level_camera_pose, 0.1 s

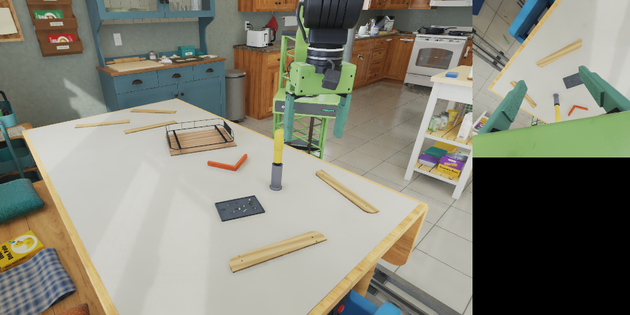R 159 232 551, -1 100 0, -98 -1 -18, 100. Base. Camera 600, 0 47 89, 100 1 0
R540558388499600500402499482100 B500500500

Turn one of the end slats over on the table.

R537564388499600500405499468090
